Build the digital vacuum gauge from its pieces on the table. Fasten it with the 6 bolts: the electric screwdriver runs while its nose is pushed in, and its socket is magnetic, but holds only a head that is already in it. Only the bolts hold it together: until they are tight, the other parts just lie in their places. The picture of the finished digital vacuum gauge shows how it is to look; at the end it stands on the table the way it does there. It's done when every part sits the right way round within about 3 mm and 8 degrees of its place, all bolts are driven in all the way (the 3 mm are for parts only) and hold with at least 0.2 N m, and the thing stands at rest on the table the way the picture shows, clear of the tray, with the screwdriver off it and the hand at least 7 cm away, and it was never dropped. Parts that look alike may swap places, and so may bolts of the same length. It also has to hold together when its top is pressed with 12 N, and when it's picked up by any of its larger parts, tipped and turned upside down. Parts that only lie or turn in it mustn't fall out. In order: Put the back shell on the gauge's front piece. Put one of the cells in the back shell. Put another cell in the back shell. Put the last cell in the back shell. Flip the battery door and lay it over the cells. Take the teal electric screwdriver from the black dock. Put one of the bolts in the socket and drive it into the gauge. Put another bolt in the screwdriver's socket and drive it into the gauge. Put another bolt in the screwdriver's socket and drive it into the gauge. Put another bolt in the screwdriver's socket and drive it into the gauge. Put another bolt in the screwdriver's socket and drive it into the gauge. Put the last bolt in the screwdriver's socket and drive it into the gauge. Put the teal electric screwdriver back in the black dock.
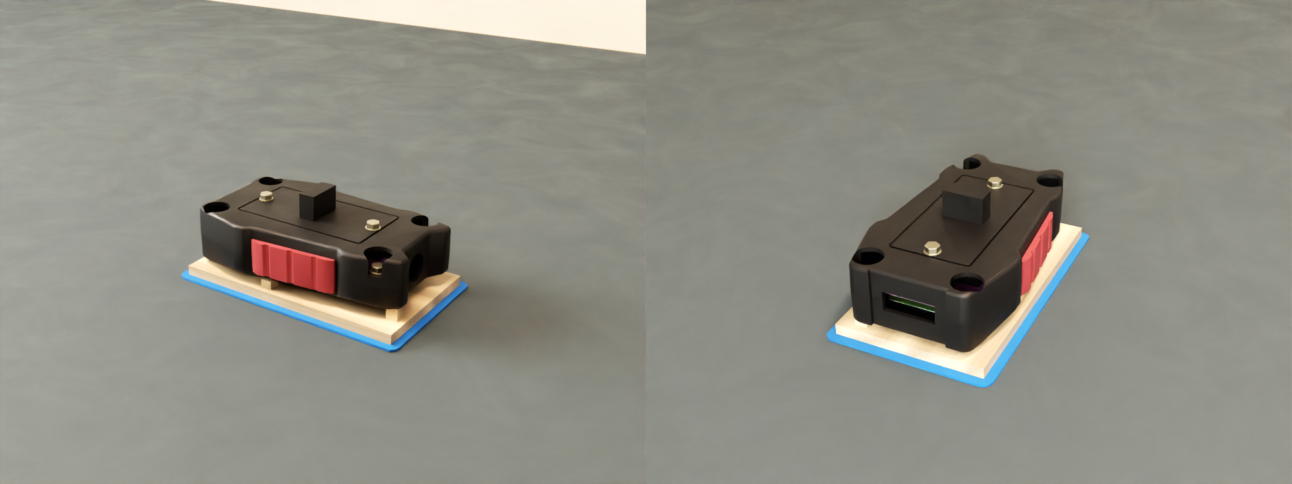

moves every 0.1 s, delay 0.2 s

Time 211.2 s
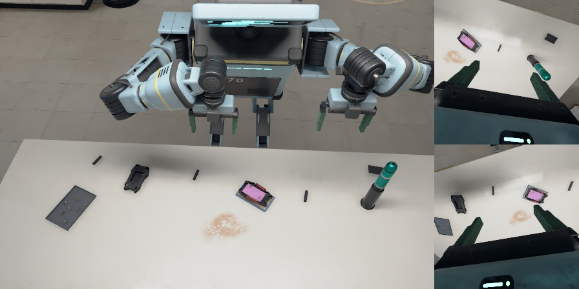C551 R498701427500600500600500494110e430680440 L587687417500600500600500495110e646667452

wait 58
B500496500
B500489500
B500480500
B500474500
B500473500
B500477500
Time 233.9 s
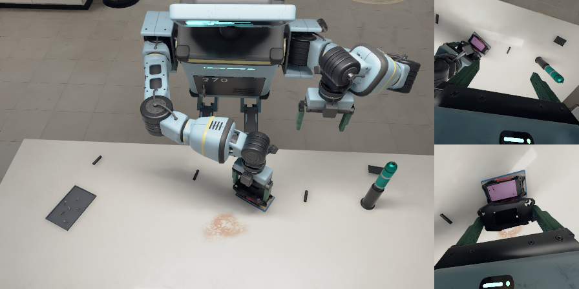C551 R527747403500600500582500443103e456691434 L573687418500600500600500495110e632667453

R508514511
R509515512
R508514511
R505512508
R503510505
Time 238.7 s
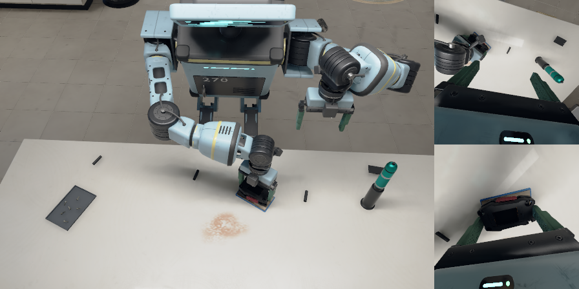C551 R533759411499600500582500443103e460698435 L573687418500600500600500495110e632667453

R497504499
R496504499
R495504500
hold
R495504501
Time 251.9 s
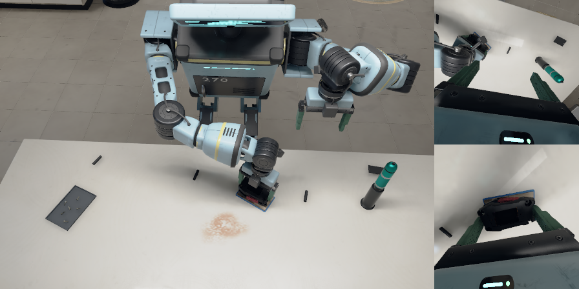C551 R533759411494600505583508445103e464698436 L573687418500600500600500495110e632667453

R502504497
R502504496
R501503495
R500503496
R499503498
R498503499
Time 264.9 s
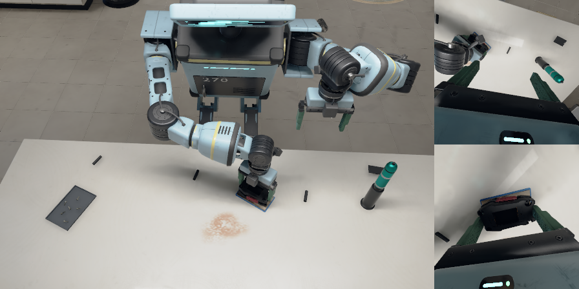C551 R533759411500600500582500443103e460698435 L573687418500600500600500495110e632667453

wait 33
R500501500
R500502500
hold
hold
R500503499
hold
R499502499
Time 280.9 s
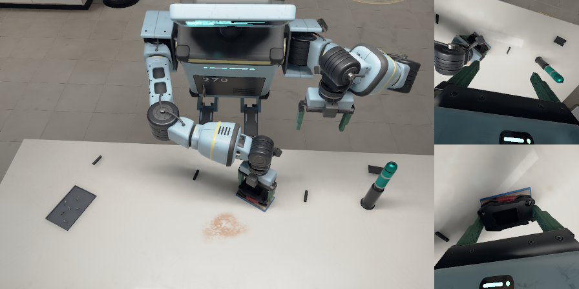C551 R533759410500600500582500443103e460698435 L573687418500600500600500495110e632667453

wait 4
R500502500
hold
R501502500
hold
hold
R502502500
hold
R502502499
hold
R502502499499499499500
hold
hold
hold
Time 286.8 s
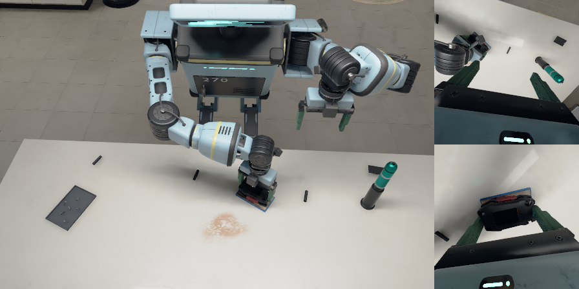C551 R533759410499600500582500443103e460698435 L573687418500600500600500495110e632667453

R501502501
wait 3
R501501502
hold
R501502501
R500502500
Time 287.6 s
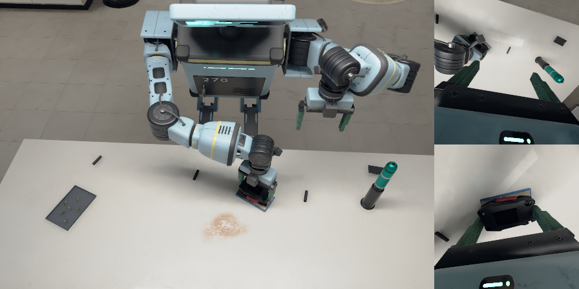C551 R533759411500600499582500443103e460698435 L573687418500600500600500495110e632667453

hold
hold
hold
hold
R500501499
hold
hold
hold
hold
hold
hold
hold
hold
hold
hold
R500502500
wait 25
R500502499500501500500
hold
R500501498500501500500
R500502498
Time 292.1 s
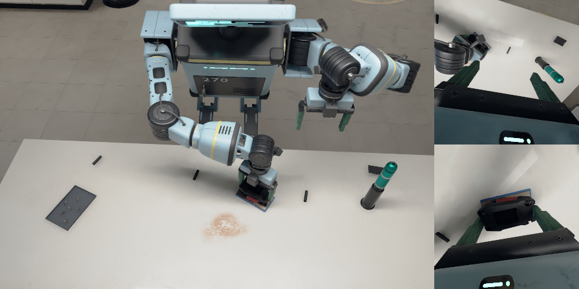C551 R533759411500600500582500443103e460698435 L573687418500600500600500495110e632667453

R500502498499502500500
hold
hold
hold
R500501498500500499500
hold
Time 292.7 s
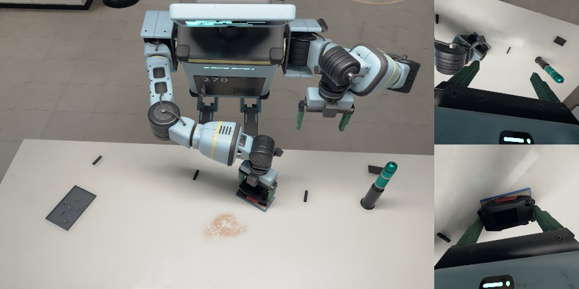C551 R533759411499600500581501441103e461698435 L573687418500600500600500495110e632667453

R500502499
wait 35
R500502499
hold
R499501498499499500500
hold
R499502498
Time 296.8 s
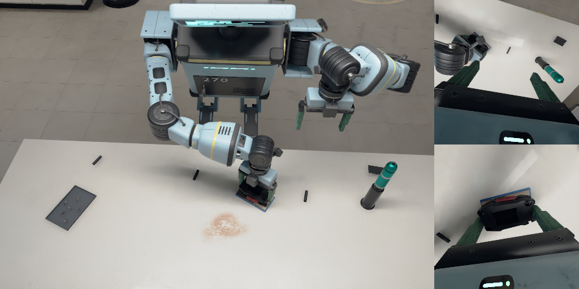C551 R533759410500600500581500441103e460698435 L573687418500600500600500495110e632667453

hold
hold
hold
R499501498
hold
R499502498
hold
hold
hold
hold
R500501499
hold
hold
R500502499
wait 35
R500501500500499500500
hold
R501502501
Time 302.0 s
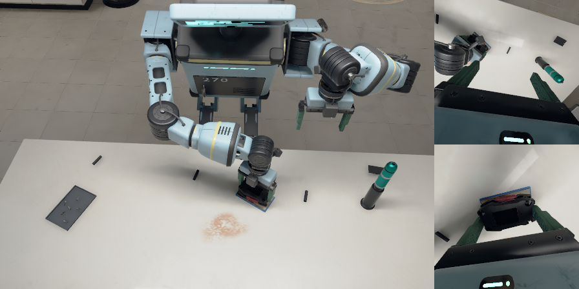C551 R532759410500600500581500442103e460698435 L573687418500600500600500495110e632667453

R501502502
hold
hold
R500501502
hold
R500502502
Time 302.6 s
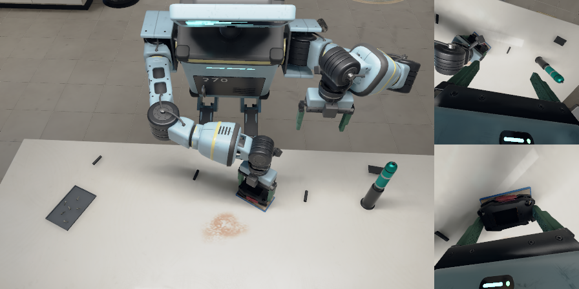C551 R532759410499600500582500443103e460698435 L573687418500600500600500495110e632667453

hold
hold
R499502503
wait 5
R500501502
R500502502
hold
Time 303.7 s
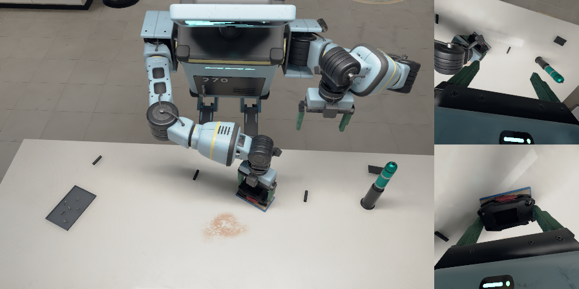C551 R532759410500600499582500443103e459698435 L573687417500600500600500495110e632667453

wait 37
R500501502
hold
hold
R499501502
hold
R498501501
hold
hold
R498502501
hold
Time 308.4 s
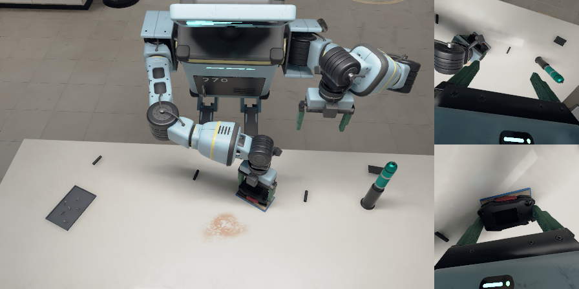C551 R533759410500600499582500443103e459698435 L573687418500600500600500495110e632667453

hold
R498501502
hold
hold
R497502502
hold
R497501502
hold
hold
R497502502
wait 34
R498503501
R498504501
R499505500
hold
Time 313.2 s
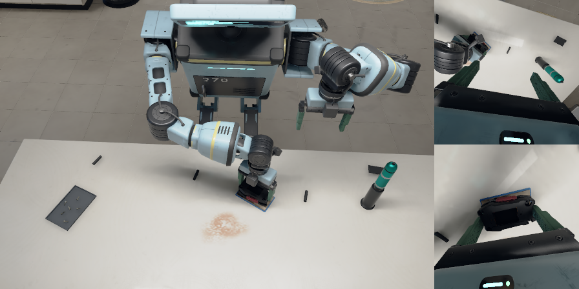C551 R533759410500600499582499443103e459698435 L573687418500600500600500495110e632667453

R499505500500500500500
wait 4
R499505500500501500500
hold
hold
R500504500499500500500
R500504500499499500500
R500505500
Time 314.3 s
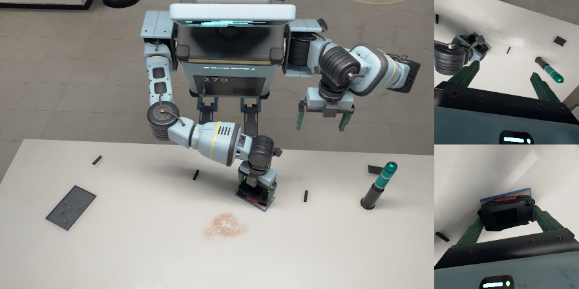C551 R533759410500600500582500442103e460698435 L573687418500600500600500495110e632667453

hold
hold
hold
R499504500
hold
hold
R500505500
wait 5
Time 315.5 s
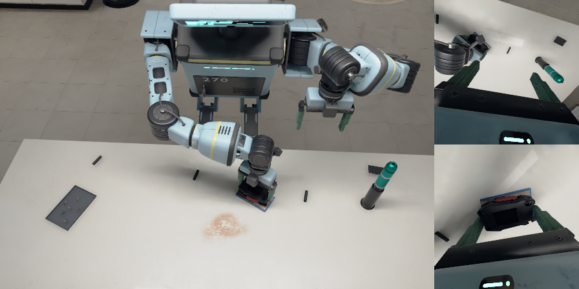C551 R533759410500600500582500443103e460698435 L573687418500600500600500495110e632667453

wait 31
R500504500
R500503499
R499503499
R499504500
hold
R499503501
hold
R500504501
R501504501
hold
R501503501
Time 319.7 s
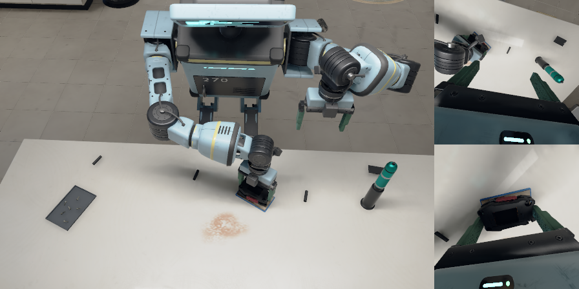C551 R533759410500600499582500443103e460698435 L573687418500600500600500495110e632667453

R502503500
hold
R502503499
R501503498
hold
hold
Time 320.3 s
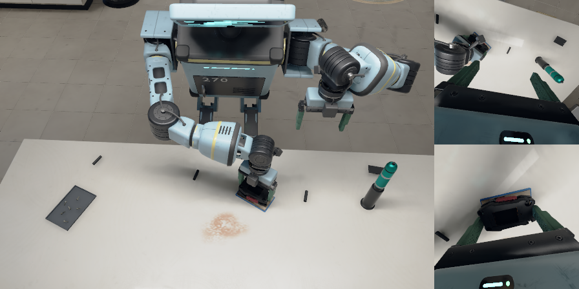C551 R533759410499600500582501443103e460698435 L573687418500600500600500495110e632667453

R500504497
R499503497
hold
R498503498
hold
R497504499
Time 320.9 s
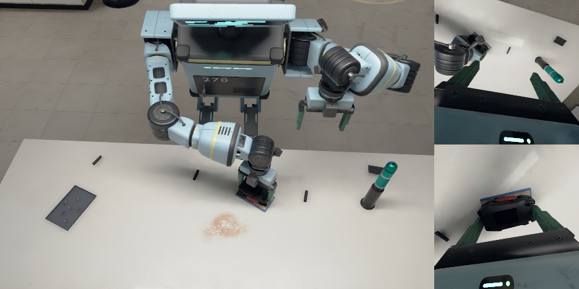C551 R533759410500600501582501443103e460698435 L573687418500600500600500495110e632667453

R497504500
R498504501
R497504501
R497504502
R498504503
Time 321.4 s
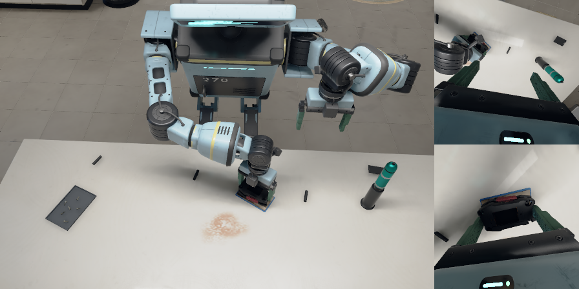C551 R533759410500600500582499443103e459698435 L573687418500600500600500495110e632667453

R499504504
hold
R500504502
R502503500
R503503499
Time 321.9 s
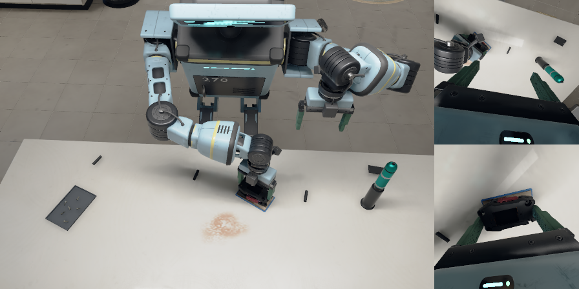C551 R532759411500600499582500443103e459698435 L573687418500600500600500495110e632667453

R504503498
R504503497
R504503496
R504503495
R502503497499500498500
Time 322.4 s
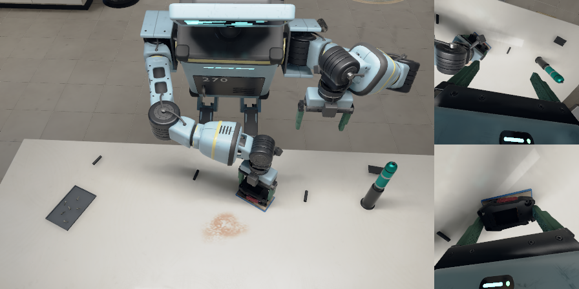C551 R533759411498600500582501443103e461698435 L573687418500600500600500495110e632667453

R501503499499501498500
R501503499499502499500
R501503499499502499500
hold
hold
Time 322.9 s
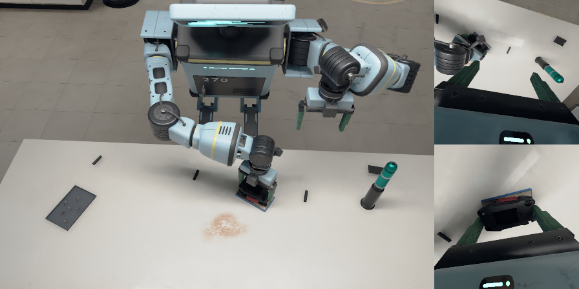C551 R533759411499600501581502441103e461698435 L573687418500600500600500495110e632667453

R501503497499500499500
R502503496
R501503495
R501503494
R501503493
R501503493
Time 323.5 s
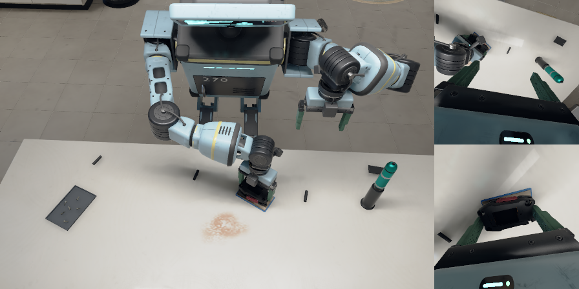C551 R533759411499600501581501441103e461698435 L573687418500600500600500495110e632667453

R500503494
R500503496
R500503498
R499503500
R499503501
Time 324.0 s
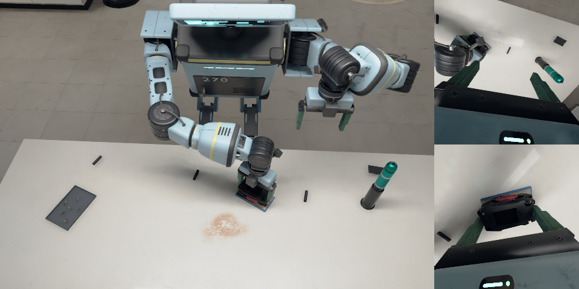C551 R532759410499600501581502441103e460698435 L573687418500600500600500495110e632667453

hold
R499503501500501500500
R499504501
R499504501500500500500
hold
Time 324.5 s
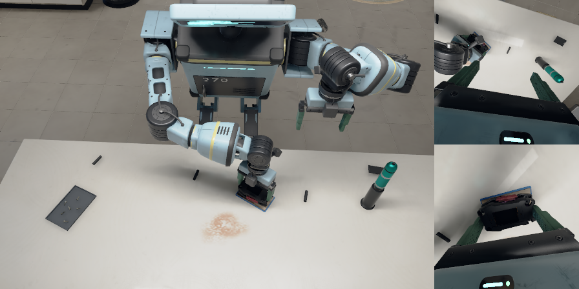C551 R532759410500600500580500441103e459698435 L573687418500600500600500495110e632667453

R498503501
R498503502
R498504502
hold
R498504503
R498504505
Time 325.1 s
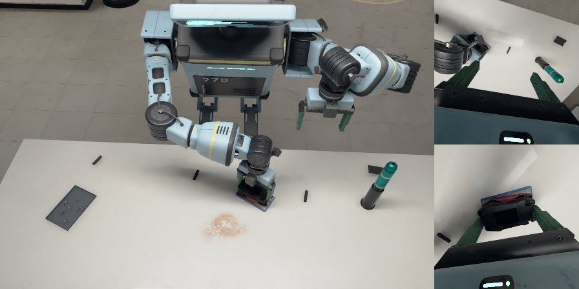C551 R532759411500600499580499441103e459698435 L573687418500600500600500495110e632667453

hold
R499504506
R500500500500500500500
hold
hold
hold
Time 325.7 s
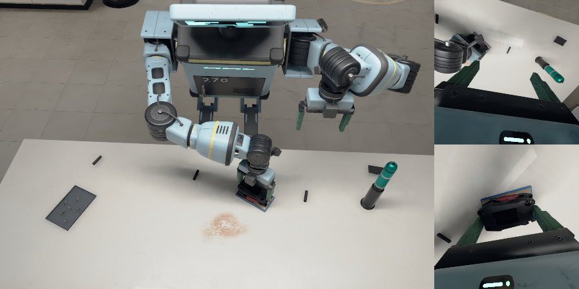C551 R532759411500600499580499440103e458698435 L573687417500600500600500495110e632667453

R500500501
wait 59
R500499501
hold
R501498500500499499500
R502498500
R503499500499498498500
R503500499498498498500
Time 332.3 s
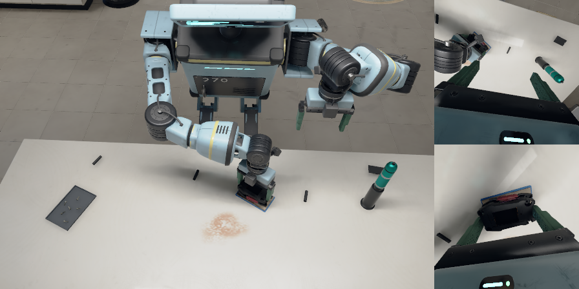C551 R532758411501600498580498441103e458698435 L573687417500600500600500495110e632667453

R502500499498498498500
hold
hold
hold
hold
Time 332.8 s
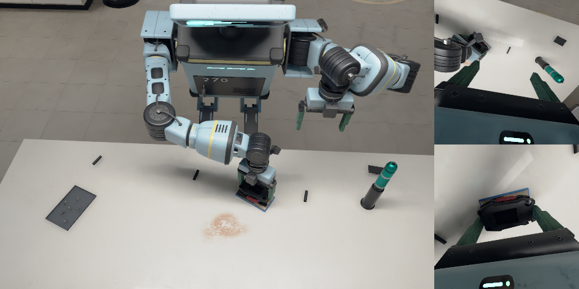C551 R533758410504600496582495443103e457698435 L573687418500600500600500495110e632667453

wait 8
R500501500
R500502500
hold
R501502500
hold
hold
hold
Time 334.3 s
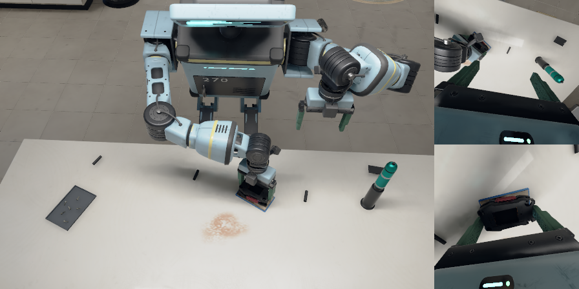C551 R533758410504600496582495443103e457698435 L573687418500600500600500495110e632667453

R500501500
hold
hold
hold
R500502500
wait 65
R499502499500501500500
hold
R499502499501500501500
R499502499501500502500
R499502500501500502500
R500502500501500502500
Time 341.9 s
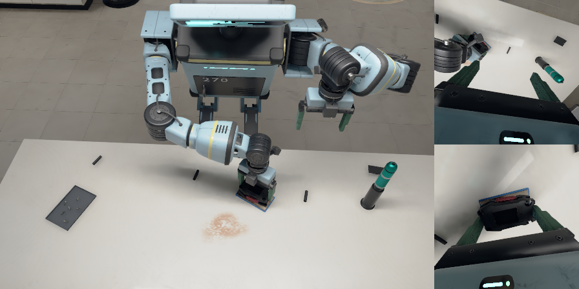C551 R533758410503600497582496443103e458698435 L573687418500600500600500495110e632667453

R500502501502500502500
R500502501502500502500
R500502501502500502500
hold
hold
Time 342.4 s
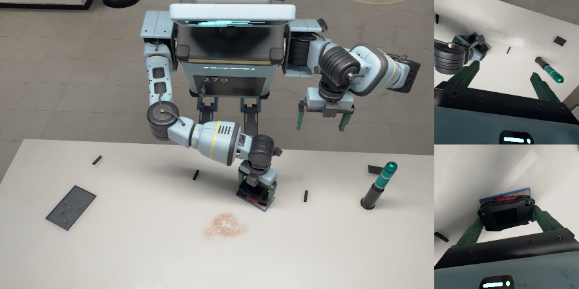C551 R533759410500600499582500443103e460698435 L573687418500600500600500495110e632667453

hold
hold
R499502501
hold
R499502500
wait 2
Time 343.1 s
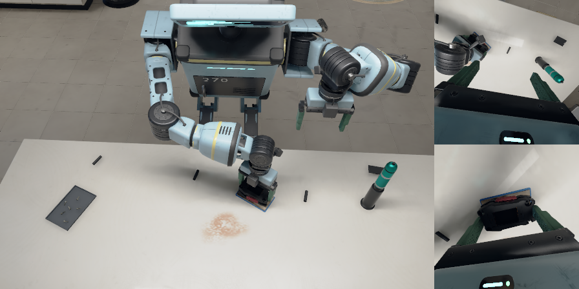C551 R533759410499600500582501443103e460698435 L573687418500600500600500495110e632667453

R499502500
R499502501
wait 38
R499502501
R500502500500500500500
R500503500
R500503500500500500500
hold
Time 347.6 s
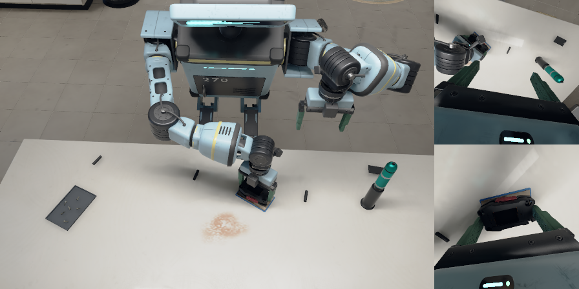C551 R533759410499600500582501442103e460698435 L573687418500600500600500495110e632667453

hold
R500503500
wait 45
R500503499
hold
hold
hold
R499502498
hold
R499503498
hold
hold
hold
R500502499
hold
R500503499
hold
hold
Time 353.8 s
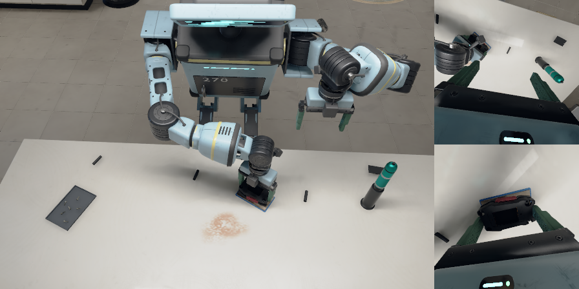C551 R533759410499600500582500442103e460698435 L573687418500600500600500495110e632667453

R500502500
hold
R500503500
hold
hold
R500502499
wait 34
R500503500
R501503501500499500500
hold
R501502501
hold
R501502502
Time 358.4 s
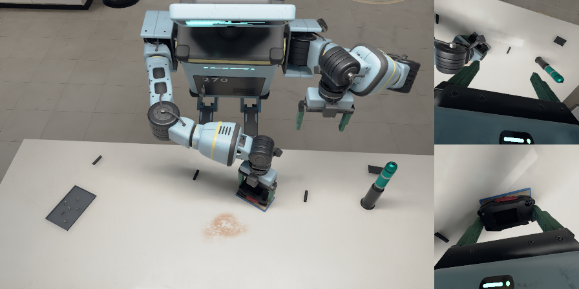C551 R533759410499600499582500442103e460698435 L573687418500600500600500495110e632667453

hold
R502503502
hold
hold
R501502502
R501502501
R501503501
hold
hold
R501502501
hold
hold
R501503500
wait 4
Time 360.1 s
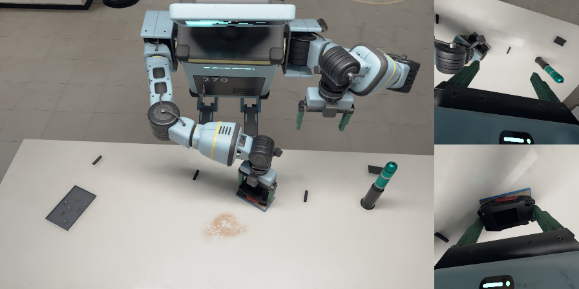C551 R533759410499600499582500442103e460698435 L573687418500600500600500495110e632667453

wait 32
R500503500500500500500
R500504500
R500504501499500499500
R500505501499500498500
hold
hold
R500505500502500501500
R500505500502500502500
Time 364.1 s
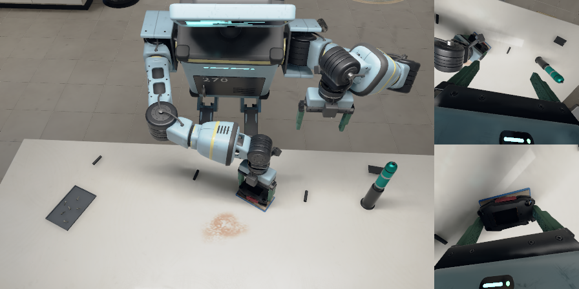C551 R533759410502600497581497442103e459698435 L573687418500600500600500495110e632667453

R500505500502500503500
R500504500502500503500
R500504500503500502500
hold
R500505500501500499500
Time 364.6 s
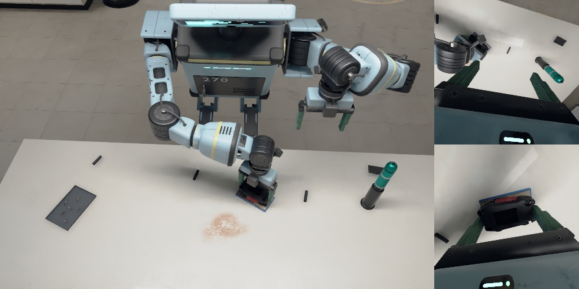C551 R533760410498600499582501442103e461698435 L573687418500600500600500495110e632667453

R500505500500500498500
R499505500500500498500
R499505500500500498500
hold
R500505500502500501500
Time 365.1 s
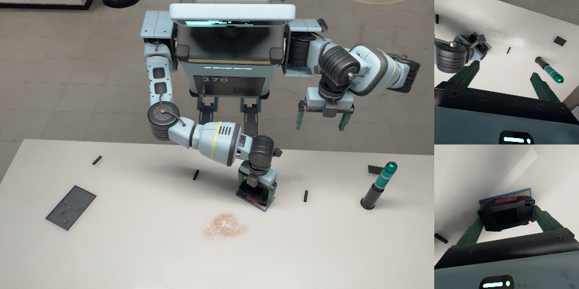C551 R533760410500600498582499442103e460698435 L573687418500600500600500495110e632667453

R500505500502500502500
R500505500502500502500
hold
hold
hold
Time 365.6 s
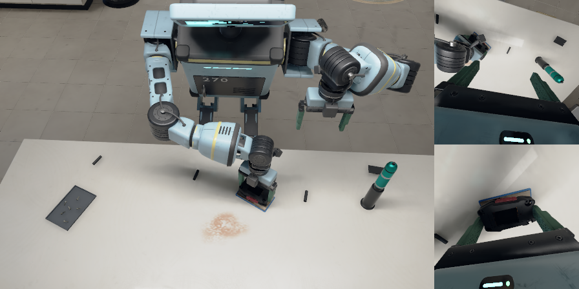C551 R533760410500600498582499442103e460698435 L573687418500600500600500495110e632667453

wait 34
R500504500502500500500
R500503500503499499500
R501503500503499498500
R501503501503499498500
R501503501503499499500
R501502501502499499500
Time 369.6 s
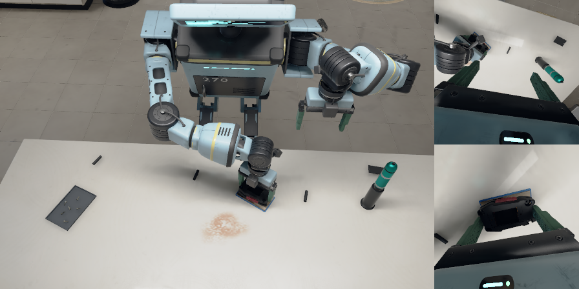C551 R533760410501600501582500443103e460699435 L573687418500600500600500495110e632667453

R501500501
R501501501
R501502501
R501503501
hold
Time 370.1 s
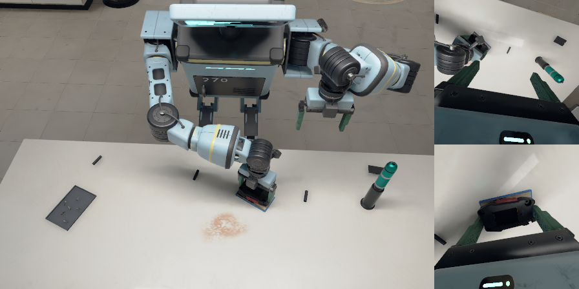C551 R533761411502600503582500443103e460700435 L573687418500600500600500495110e632667453

R501502501500500500500
hold
R500502500
hold
R500503500
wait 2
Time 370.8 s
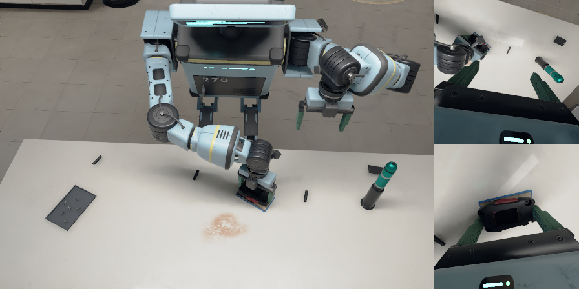C551 R533762411502600503582500443103e460700435 L573687418500600500600500495110e632667453

hold
hold
hold
R500502500
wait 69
R500502500500500501514
hold
hold
hold
hold
hold
hold
R500500500
